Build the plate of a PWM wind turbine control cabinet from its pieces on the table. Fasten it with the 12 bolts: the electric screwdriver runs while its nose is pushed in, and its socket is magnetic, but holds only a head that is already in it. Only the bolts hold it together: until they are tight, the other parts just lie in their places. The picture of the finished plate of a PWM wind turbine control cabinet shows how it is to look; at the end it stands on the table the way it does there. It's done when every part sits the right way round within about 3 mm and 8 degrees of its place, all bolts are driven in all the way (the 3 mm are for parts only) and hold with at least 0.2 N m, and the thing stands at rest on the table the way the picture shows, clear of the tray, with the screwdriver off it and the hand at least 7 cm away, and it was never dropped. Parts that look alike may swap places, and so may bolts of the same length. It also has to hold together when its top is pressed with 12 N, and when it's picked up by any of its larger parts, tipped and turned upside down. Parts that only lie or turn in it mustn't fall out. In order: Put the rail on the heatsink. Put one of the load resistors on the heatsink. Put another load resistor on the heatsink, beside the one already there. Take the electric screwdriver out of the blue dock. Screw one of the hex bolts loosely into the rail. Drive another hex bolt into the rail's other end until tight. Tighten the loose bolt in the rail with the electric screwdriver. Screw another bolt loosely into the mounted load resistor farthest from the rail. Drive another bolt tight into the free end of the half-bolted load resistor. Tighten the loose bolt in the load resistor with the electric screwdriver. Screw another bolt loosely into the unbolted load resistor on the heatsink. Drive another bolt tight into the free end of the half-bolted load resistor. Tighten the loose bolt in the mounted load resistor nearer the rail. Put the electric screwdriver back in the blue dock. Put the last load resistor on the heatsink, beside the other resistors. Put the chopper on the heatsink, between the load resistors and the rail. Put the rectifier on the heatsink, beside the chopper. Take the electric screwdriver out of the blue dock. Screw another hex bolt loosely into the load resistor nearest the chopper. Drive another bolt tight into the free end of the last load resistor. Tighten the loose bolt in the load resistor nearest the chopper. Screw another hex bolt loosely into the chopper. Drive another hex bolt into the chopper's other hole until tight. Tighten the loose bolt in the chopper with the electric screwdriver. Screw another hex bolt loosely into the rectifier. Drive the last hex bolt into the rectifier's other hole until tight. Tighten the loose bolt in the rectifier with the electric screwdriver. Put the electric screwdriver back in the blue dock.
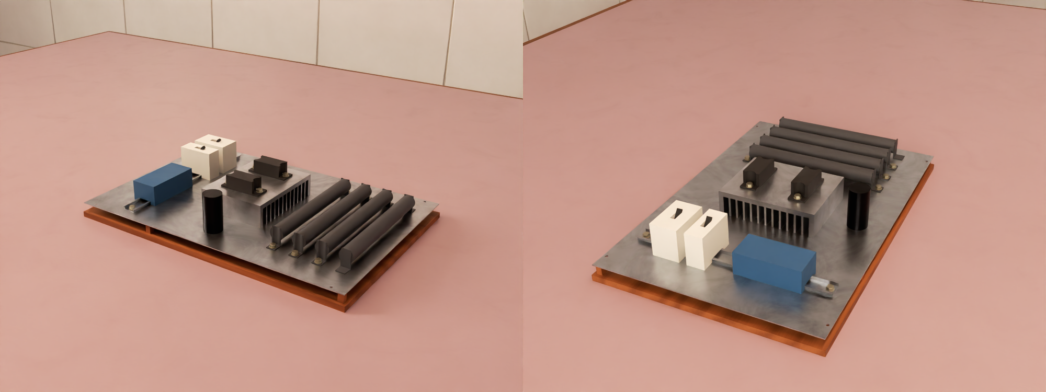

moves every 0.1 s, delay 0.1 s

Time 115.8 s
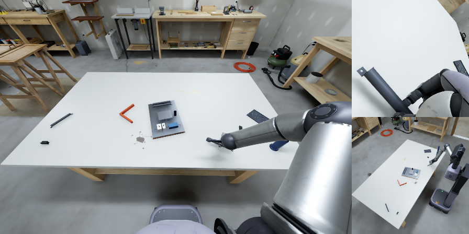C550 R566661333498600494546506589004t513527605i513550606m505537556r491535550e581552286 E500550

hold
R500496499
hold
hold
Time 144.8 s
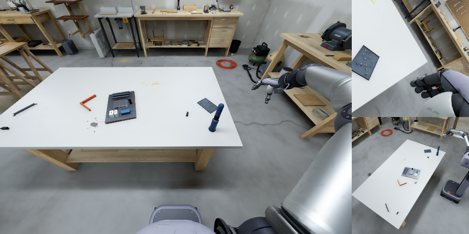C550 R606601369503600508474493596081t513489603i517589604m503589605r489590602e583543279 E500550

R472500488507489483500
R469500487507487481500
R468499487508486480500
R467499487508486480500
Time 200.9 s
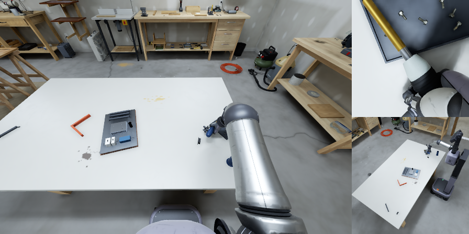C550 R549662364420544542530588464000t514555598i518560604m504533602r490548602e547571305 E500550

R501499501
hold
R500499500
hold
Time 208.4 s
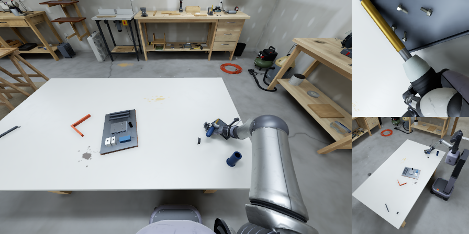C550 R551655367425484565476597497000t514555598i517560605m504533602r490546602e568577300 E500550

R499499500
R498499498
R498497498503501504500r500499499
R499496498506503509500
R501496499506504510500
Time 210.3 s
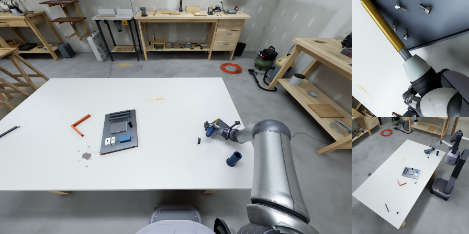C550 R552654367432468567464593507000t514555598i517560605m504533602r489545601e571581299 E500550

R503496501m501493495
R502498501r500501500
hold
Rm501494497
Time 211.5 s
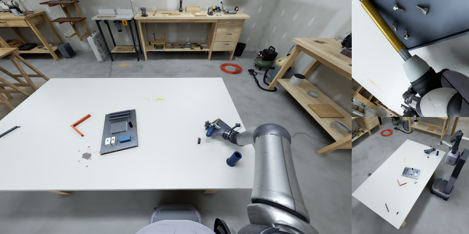C550 R553653367437461567457590512000t514555598i517560605m504533601r490545601e573584298 E500550

R497497497499498499500r499500500
R497497497497497496500
R496498497495496492500
R496500498492494488500r500501501
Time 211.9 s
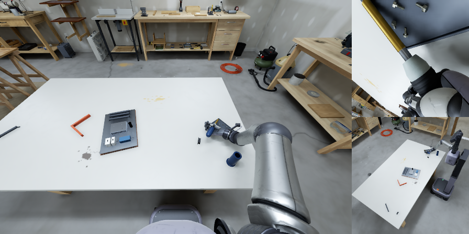C550 R552653366435463567459591510000t514555598i517561605m504533601r489545601e573583298 E500550

R495501499490493485500r500502501e491480505
R495503499488492483500
R496503498488492481500
R496504498488492481500r500499500
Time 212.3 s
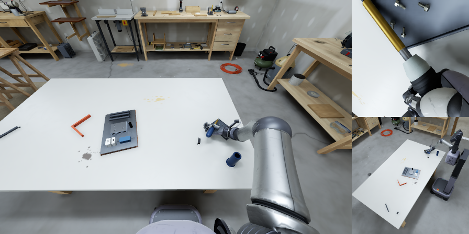C550 R551655366426481564473596498000t514555598i517561605m504533601r489547602e570578299 E500550

R497504498487492481500r501497499
R497505499487492481500
R497505499487491480500r500500499
R498505498488491481500i500493499r500502500
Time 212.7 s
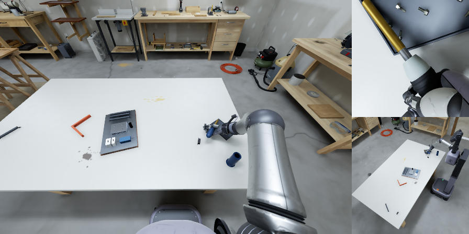C550 R550658365419506558494598483000t514555598i517561605m504533601r490545601e564573302 E500550

R498505497488492481500r500501500
R498505497488492481500r500498500
R498504497488492482500r500498499
R499503498490494484500
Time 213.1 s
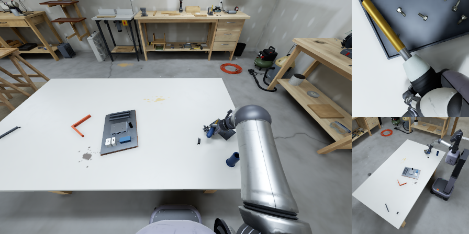C550 R549661364418530548517594470000t514555598i517560605m504533601r490545601e555571304 E500550

R499502498493495488500r500501500
R499502500r500501501
R499503502
R501502503t503517489r500499500
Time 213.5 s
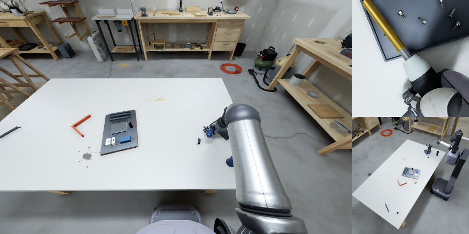C550 R549663364420543541529589465000t514555598i517560605m504533601r490546601e548572305 E500550

R502500503r499500500
Rr500501500
R501498502501501501500
R501497502504503506500
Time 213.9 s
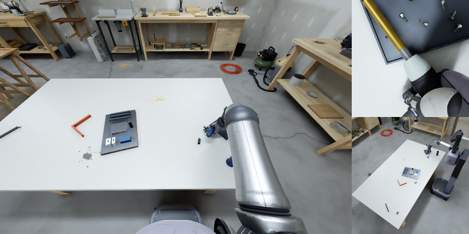C550 R550663365420544541530589464000t514555598i517560605m504533601r490546602e549573306 E500550

R501496502507504511500r500498500
R501495502510506514500
R501494503511506515500
R501493503511506516500r500503501
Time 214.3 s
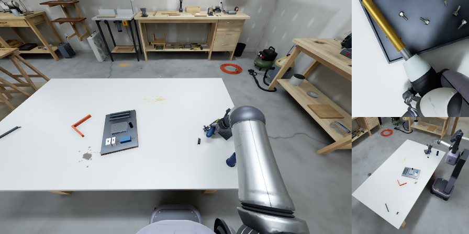C550 R550662366419532549518594470000t514555598i517560605m504533601r490545602e552573305 E500550

R501492503511506516500r500504501
R501491501511507516500
R500492500510506515500i500494499r500498499
R498494498r500495498
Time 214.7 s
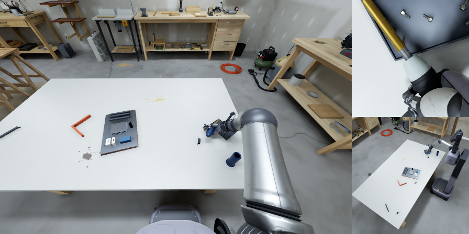C550 R550660367419511557500598481000t514555598i518560605m504533601r490549603e560573303 E500550

R497496497504502507500
R497497497503502506500r500499500
R498496498504502506500r500502501
R501497500503502505500i500493499r500503501
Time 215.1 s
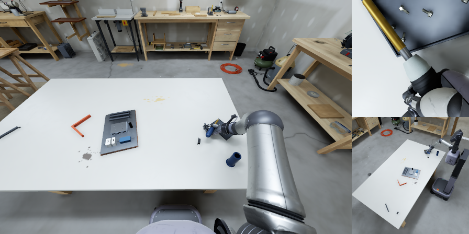C550 R550658366420500561490599487000t514555598i518560605m504533601r490545601e564574302 E500550

R503498501
Rr500500499
Rr500497499
Ri499494499
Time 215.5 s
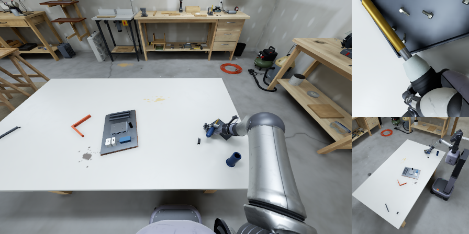C550 R551658367421496562487599489000t514555598i518560605m504533601r490547601e565576301 E500550

Rr500499500
Rr500501501
Rt503518488i500493499r500503501
Rr500502501
hold
Rr500498499
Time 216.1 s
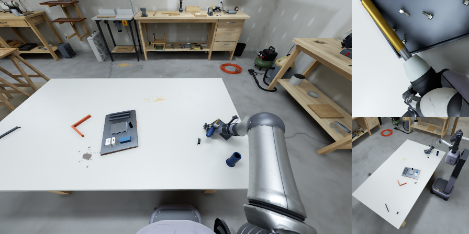C550 R551658367421496562487599489000t514555598i518560605m504533601r489547602e565576301 E500550

R499497499t503517489
R498495498
R498493496
R498487494t503518488
R498481493r500501501
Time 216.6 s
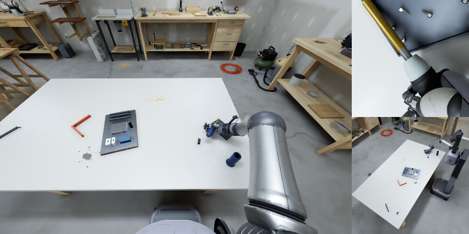C550 R550657366421496562486599489000t514554598i518560605m504533601r489545601e565575301 E500550

R498481493
R498484494
R498489496r500501500
R499492498499501500500
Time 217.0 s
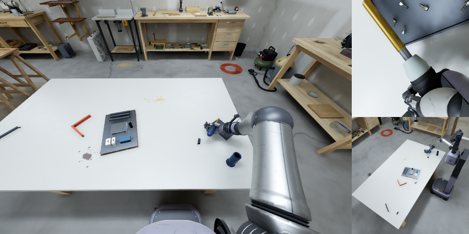C550 R550652365421496562486598489000t514555598i518560605m504533601r489547602e566569301 E500550

R499489498497503500500
R499483498495506500500r500498499e501479495
R499475498492511501500
R500471498490515502500
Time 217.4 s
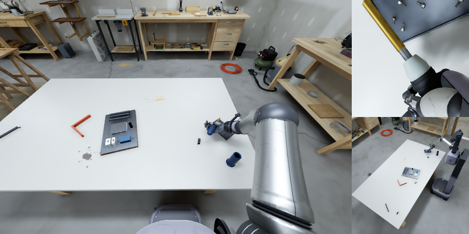C550 R550648364424498565485598487000t514555598i518560605m504533601r489546602e565565300 E500550

R501473500488518503500
R503479502487519505500r500501501
R505487504486520506500
R507492506486520507500
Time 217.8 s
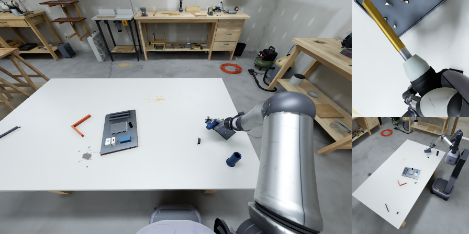C550 R552641365438504578478595478000t514555598i518560605m504533601r489546602e564554297 E500550

R508495507487520507500r500501500
R508496507487520507500r500501500
R508496506487520507500
R508495506487520507500r500499500
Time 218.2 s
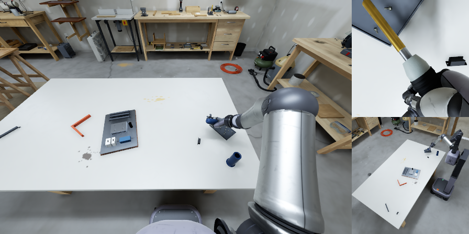C550 R555640368456512589465589471000t514555598i518560605m504533601r489547602e562551297 E500550

R508495506487520507500t503517489r501497499
R508495507488520508500
R508496507489520510500r500499499
R508496507491520511500t503518488r500501500
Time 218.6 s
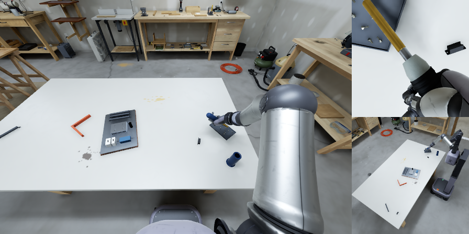C550 R558639370475522594450581468000t514554598i518560605m504533601r490545601e560549297 E500550

R508496507492520512500
R508495507493520513500r500499500
R508495507493520514500
R509496508494520514500
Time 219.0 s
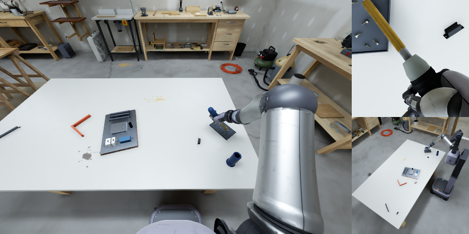C550 R562639373493528596434570475000t514555598i518560605m504533601r490545601e560549297 E500550

R509497508494520514500r500501500
R509497508494520514500r500502501
R509497508494520514500
R508496508494520514500r500499500
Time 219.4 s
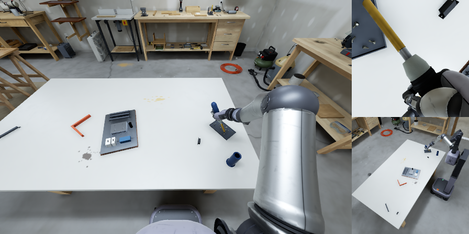C550 R566638376509534594419558487000t514555598i518560605m504532601r490546602e561550296 E500550

R508495508494520514500r500499500
R507496507494519513500
R506496506495516511500r500502500
R505496505496513509500
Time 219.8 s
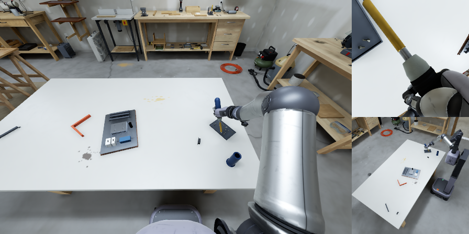C550 R569638379523542588410544502000t514555598i518560605m504532601r490546602e561550296 E500550

R503497503
R501497501498505503500t503517489m501494497r500496498
hold
R499498499
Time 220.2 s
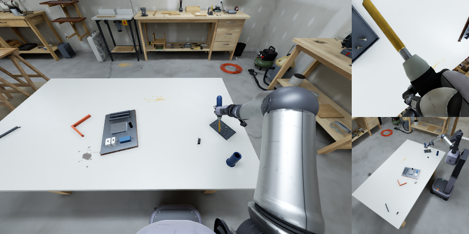C550 R570638380528546584408539510000t514555598i518560605m504533602r490546601e562551297 E500550

Rr500500501
Rt503518488m501493496r500502501
hold
Rr500502501
Rr500499500
hold
Rt502517489r500499500
Rr500502500
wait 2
Rm501494496r500497499
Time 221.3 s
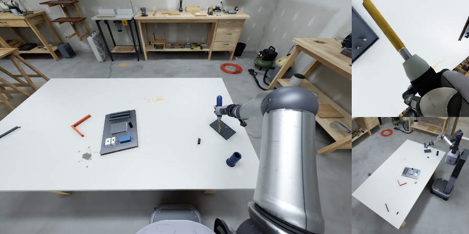C550 R570638380529547584408539510000t514554598i518560605m504533602r490547601e561550297 E500550

hold
hold
Rr500501500
Rt503518488r500503501
Rr500502501 B499504500
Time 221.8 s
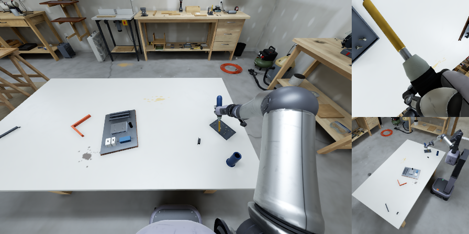C550 R570638380529547584408539510000t514554598i518560605m504532601r490544601e561550297 E500550

Rr500499500 B497511500
Rt502517489r500497499 B495520500
Rr500498499 B494528500
Rr500501500 B492536500
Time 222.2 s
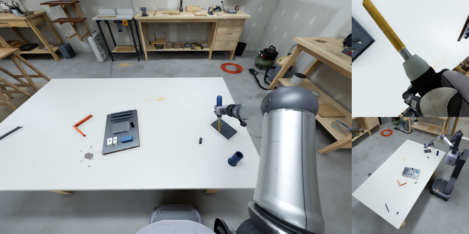C550 R570638380529547584408538510000t514555598i518560605m504532601r490545601e560550296 E500550

Rr500503501 B490543499
Rt503518488r500502501 B488549499
Rr500499500 B487554500
Rm501495497r501497499 B486559500
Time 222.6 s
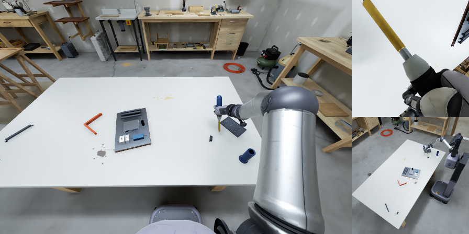C550 R570638380529547584408539510000t514554598i518560605m504532601r490546601e561550296 E500550

Rt502517489 B486563499
Rr500501500 B485566499
Rm501494497 B484568500
Rt503518488 B484569500
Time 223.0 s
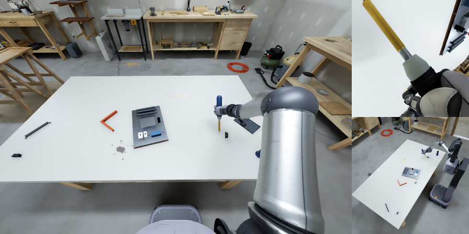C550 R570638380529547584408539510000t514554598i518560605m504532601r490544601e561550297 E500550

Rr500499500 B484568499
Rm501494497r500497499 B484566499
Rm501494496r500498499 B485563499
Rt503517489r500501500 B486559500
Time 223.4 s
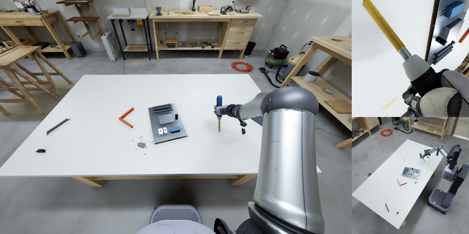C550 R571638380529547584408539510000t514555598i518560605m504533602r490545601e562550297 E500550

Rr500502501 B487555500
Rr500501501 B489550500
Rr500499500 B490543499
Rm501495497 B492536499
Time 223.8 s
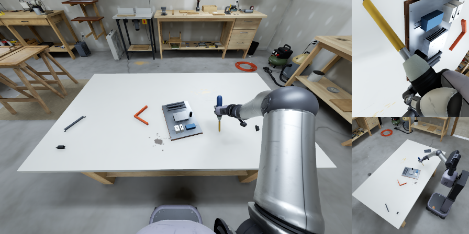C550 R571637380529547584408539510000t514554598i518560605m504532601r490546601e562551297 E500550

Rr500501500 B493529500
B495521500
Rr500501500 B497512500
Rr500498499
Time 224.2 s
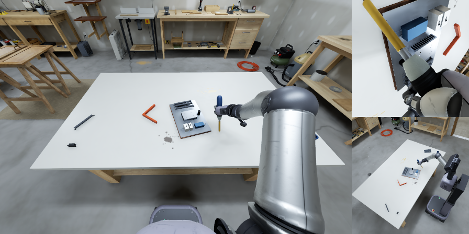C550 R571637380529547584408539510000t514554598i518560605m504532601r490546601e562551297 E500550

R501499499500500501500m501495498r500497499
R501499499r500498500
Rt502518488m501495497r500500501
Rm501493496r500503501
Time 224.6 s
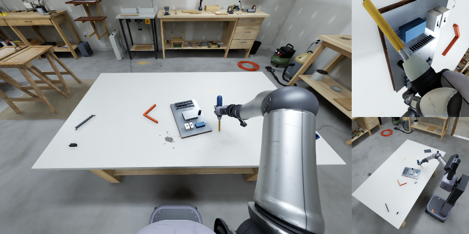C550 R570638380529547584408538510000t514554598i518560605m504533602r490544601e561551296 E500550

Rr500504501
Rm501494496
Rt503517489r500498499
Rm501494497r500496498
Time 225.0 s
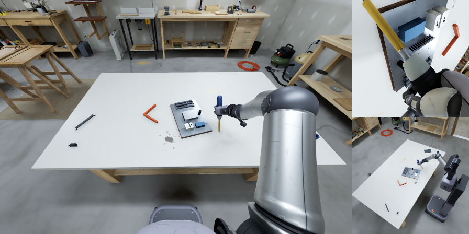C550 R570638380529546584408538510000t514555598i518560605m504533602r490547602e562551297 E500550

Rm501495498
Rm501495497r500499500
Ri499493498m501493495r500501501
hold
Rm501494497r500502501
Rt502518488m501495498
R498498498r500501500
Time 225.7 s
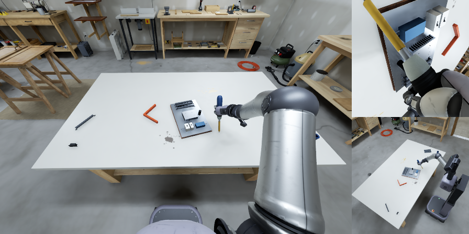C550 R570638380529547584408538510000t514555598i517560604m504533602r490546602e562551297 E500550

R494497496500498500500i500493499m501494496r500499500
R487495491501496501500t503517489r500498499
R476493485501492501500
R464491477502488502500r500501500
R454489471502484502500
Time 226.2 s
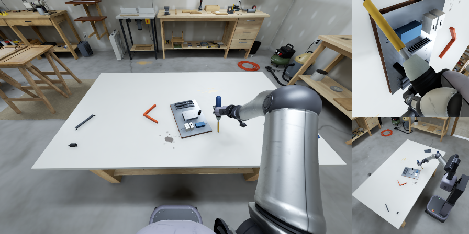C550 R567637378525546585408538507000t514555598i517560604m504532601r490545601e561549296 E500550

R448488466503482503500r500501500
R445487465503481503500m501495497r500498500
R444487465503481503500r500497499
R443487466503480503500r500498499
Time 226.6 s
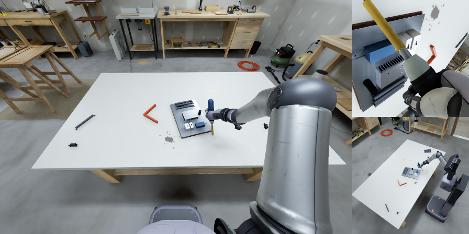C550 R552634369508544590407535491000t514555598i517560604m504532601r490546601e559542293 E500550

R444487466503480503500r500502501e493485492
R444488466503480503500t502518488
R445489465503480503500r500502501
R448490467503482503500
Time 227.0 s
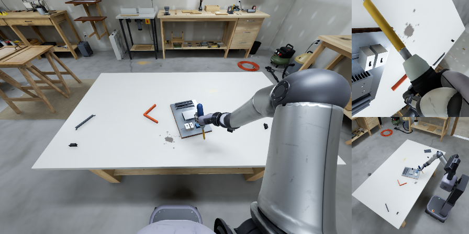C550 R534630359488540591410533473000t514555598i517560604m504532601r489546602e557537290 E500550

R457491472502484502500t503517489
R468492479502488501500r500499499
R480494487501492501500
R488497492r500498499
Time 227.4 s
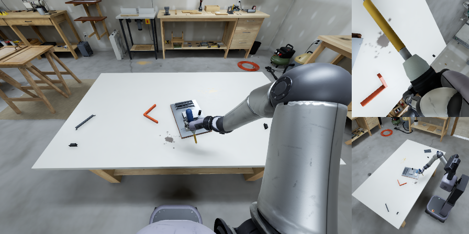C550 R519627350471537588415532458000t514555598i517560604m504532601r490546602e554535289 E500550

hold
Rt503518488
hold
Rr500501501
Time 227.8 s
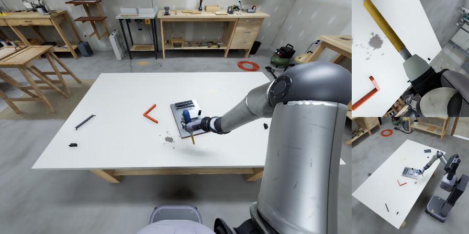C550 R516627348467536587416532455000t514555598i517560604m504532601r489544601e553534289 E500550

hold
hold
Rm501495498r500501500
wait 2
Rt502517489m501494496r500498499
Rm501493496
hold
R499498500t503518488
R499498501r500501501
R498497505501500501500
R495495514503500504500
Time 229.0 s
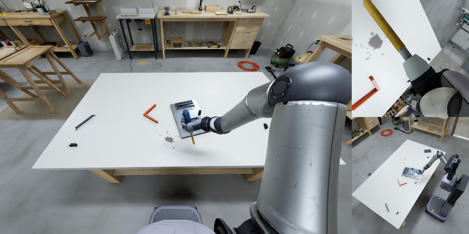C550 R516627348467536587416532455000t514555598i517560604m504533602r489544601e553534289 E500550

R491492525506500507500t502517489r500501500
R489491533508500509500r500501500
R488490538509500511500
R488491540510500512500r500499499
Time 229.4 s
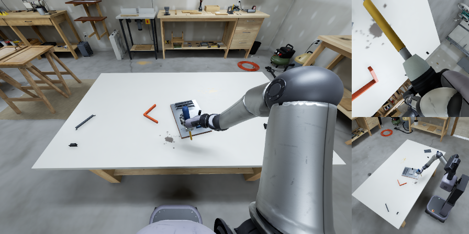C550 R514625355465529589414529457000t514555598i517560604m504533602r489546602e554538292 E500550

R489492540510500512500r501498499
R490497537509501511500
R491502532508501509500m501493495
R493510521506500507500t503518488
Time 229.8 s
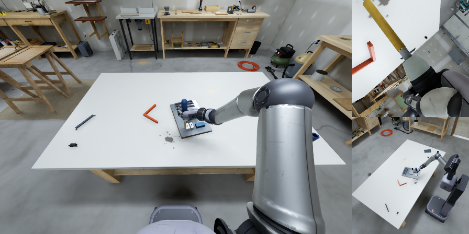C550 R511623368462515591411522460000t514554598i517560604m504533602r490545601e555547297 E500550

R496518511
R497522503m501494497
R498522499
R499517498
